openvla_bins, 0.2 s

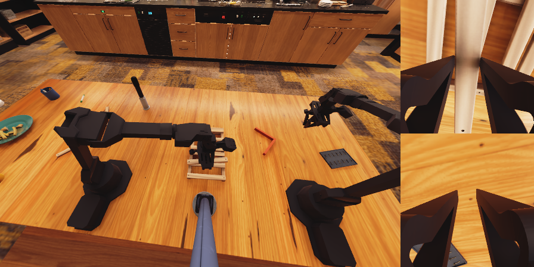R 558 -43 704, 0 59 81, 24 -78 57, 17. L 19 117 592, 1 59 81, -7 -81 58, 22. Camera 659, 0 -59 -81

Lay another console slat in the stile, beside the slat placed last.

156 140 123 127 155 166 66 131 147 124 128 141 145 78
